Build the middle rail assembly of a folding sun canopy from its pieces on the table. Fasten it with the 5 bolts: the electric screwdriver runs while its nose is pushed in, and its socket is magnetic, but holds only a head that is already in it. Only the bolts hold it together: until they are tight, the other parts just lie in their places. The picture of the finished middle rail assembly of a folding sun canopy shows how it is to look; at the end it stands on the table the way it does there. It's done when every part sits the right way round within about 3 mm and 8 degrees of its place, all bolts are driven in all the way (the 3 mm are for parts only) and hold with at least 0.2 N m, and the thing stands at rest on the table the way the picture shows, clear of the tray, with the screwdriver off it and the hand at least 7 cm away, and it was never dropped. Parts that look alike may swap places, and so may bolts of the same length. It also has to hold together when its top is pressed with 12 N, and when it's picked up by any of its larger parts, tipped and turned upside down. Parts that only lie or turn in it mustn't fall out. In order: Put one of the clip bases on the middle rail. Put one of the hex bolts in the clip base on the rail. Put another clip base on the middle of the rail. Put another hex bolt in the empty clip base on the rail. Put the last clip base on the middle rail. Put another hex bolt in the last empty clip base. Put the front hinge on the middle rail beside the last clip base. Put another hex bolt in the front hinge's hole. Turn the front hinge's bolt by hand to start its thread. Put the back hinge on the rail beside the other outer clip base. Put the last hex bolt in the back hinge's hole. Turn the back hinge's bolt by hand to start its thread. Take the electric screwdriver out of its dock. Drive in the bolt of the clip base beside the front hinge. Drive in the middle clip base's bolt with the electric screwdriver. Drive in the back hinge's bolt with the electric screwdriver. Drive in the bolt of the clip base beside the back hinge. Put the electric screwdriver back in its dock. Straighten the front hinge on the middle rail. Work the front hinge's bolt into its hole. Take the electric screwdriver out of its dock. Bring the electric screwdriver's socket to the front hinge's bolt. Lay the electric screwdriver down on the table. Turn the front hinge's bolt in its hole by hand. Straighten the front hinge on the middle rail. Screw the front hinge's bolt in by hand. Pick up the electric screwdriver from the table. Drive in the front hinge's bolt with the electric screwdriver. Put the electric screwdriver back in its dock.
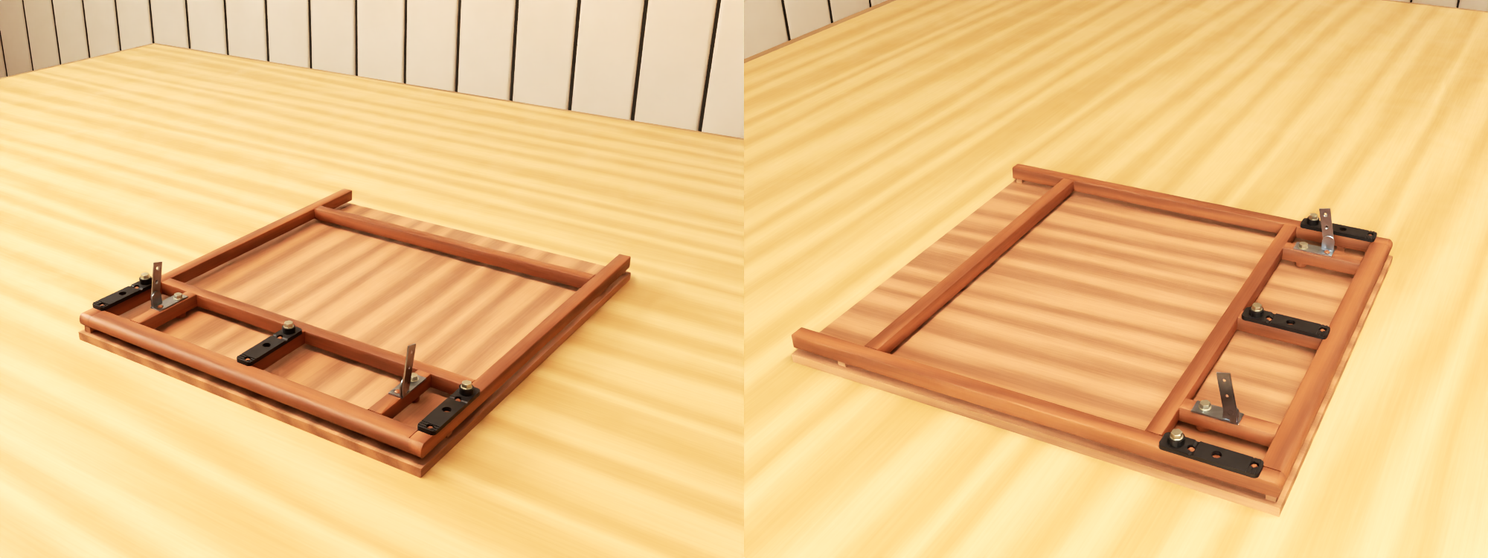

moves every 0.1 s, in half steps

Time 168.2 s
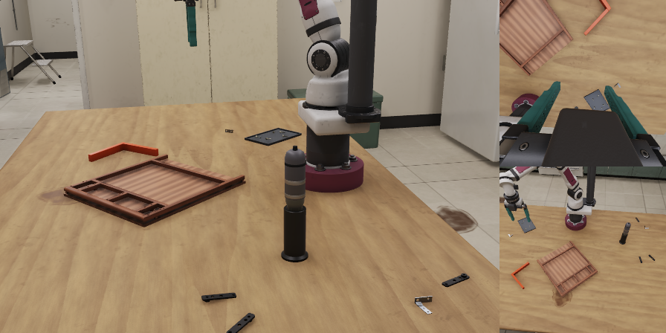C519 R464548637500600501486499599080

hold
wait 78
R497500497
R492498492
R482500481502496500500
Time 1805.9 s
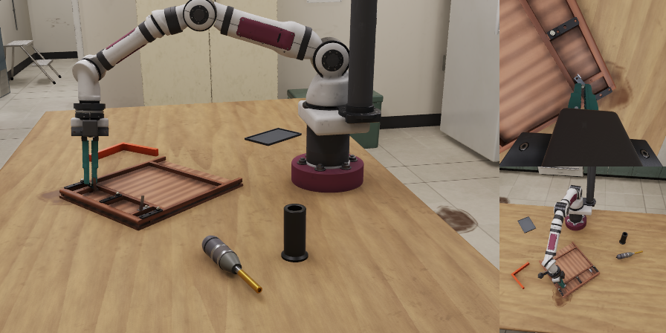C519 R409617564496597478404490473005

R503526495500496500500
R503526495500494500500
hold
R505526495
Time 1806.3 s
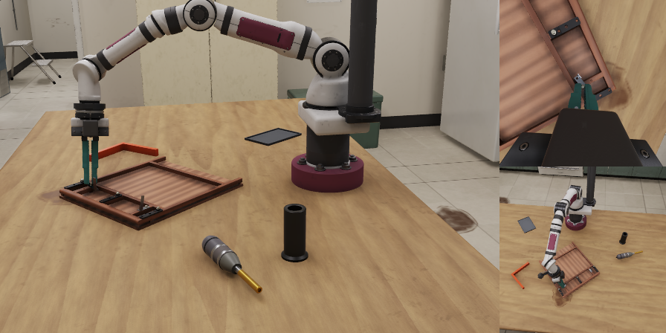C519 R409617564496597477405489472005

hold
R505526495500496498500
hold
hold
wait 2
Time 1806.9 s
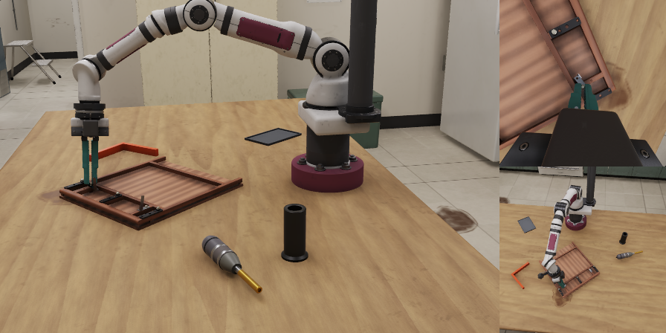C519 R409617564496597477405489471005

hold
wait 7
R505524497500500498509
R505516497
R507510497501506496500
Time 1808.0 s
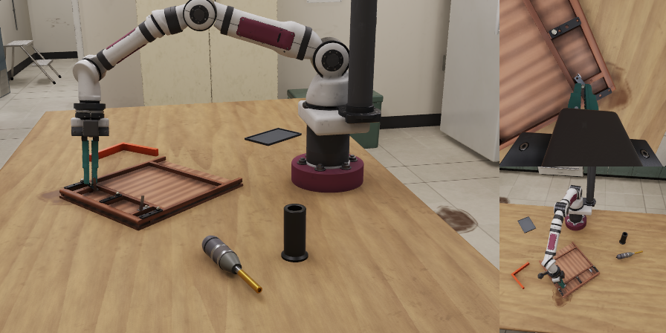C519 R409617564496597477405489471006

R506508499502522492500
R506508499500534490500
R504508499500524492509
hold
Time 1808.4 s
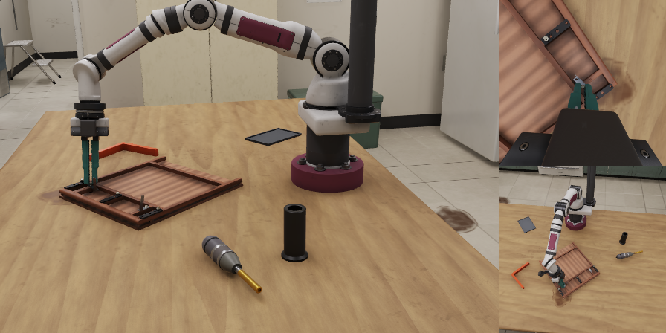C519 R409617564496597478401493488006

hold
R504508499
R504508499500500498490
hold
hold
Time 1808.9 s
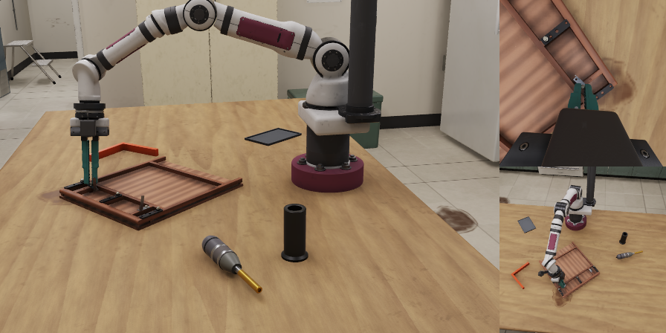C519 R409617564496597478401493488005

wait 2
R504510499
R505514497
R505516497
R503520497
R503524495
R503526495
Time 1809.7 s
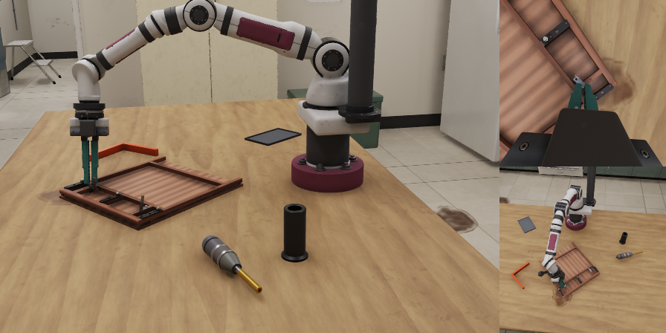C519 R409617564497597478401494488005

R503528495
hold
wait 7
R503528495500498500500
hold
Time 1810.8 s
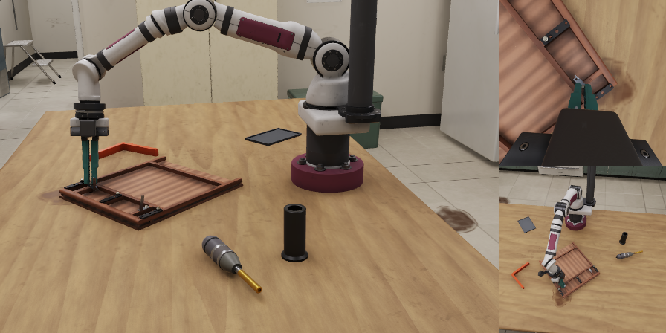C519 R409617564496597478401493488005

R503528495500496500500
hold
R503528495500496498500
R503528495500496498500
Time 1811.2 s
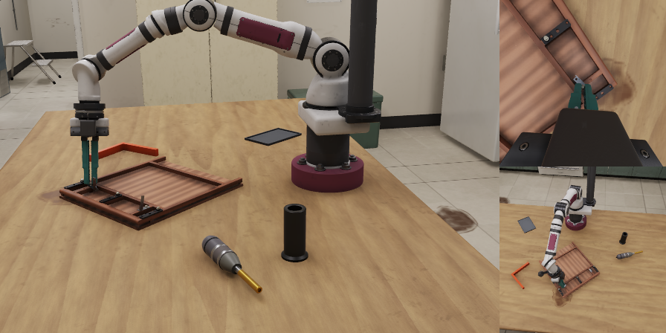C519 R409617564497597477401494486005

R503528495500496500500
hold
R503528495502496500500
hold
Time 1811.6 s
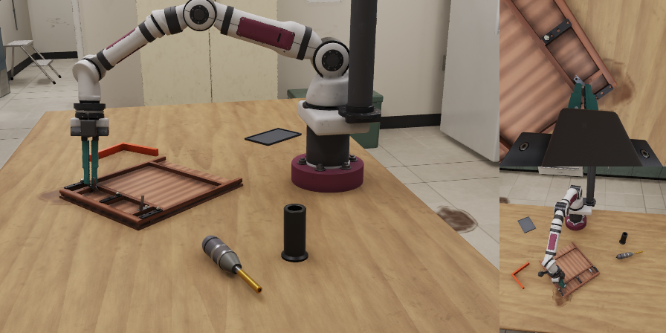C519 R409617564496597478401493485005

R503526495500496500500
R503528495500496498500
R501528494500496498500
R501528494500496500500
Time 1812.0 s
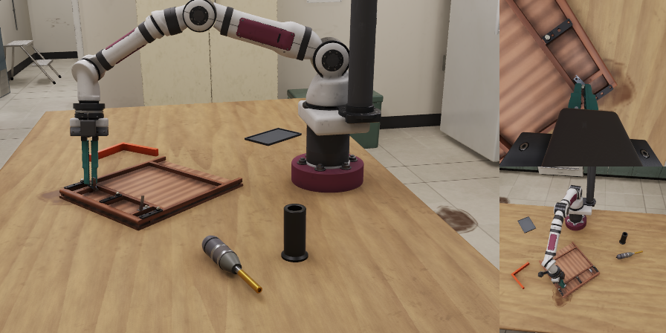C519 R409617564497597477402493484005

hold
R503528495502496500500
R503528495502494500500
hold
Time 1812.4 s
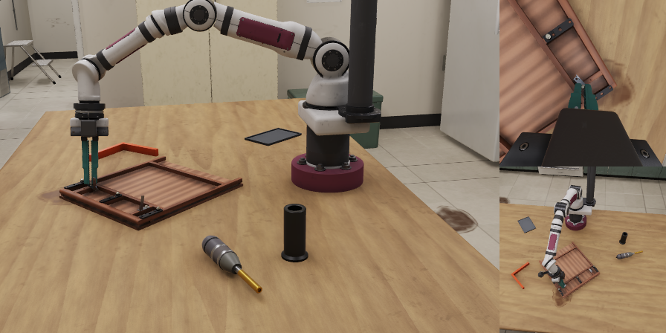C519 R409617564496597478402492482005

R503526495500496500500
R503526495500496500500
hold
R503528495500496500500
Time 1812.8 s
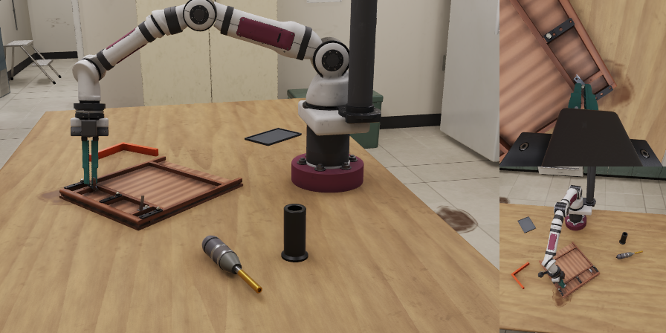C519 R409617564496597477402492481005

hold
R503528495502496498500
R503528495502496498500
R503528495500494500500
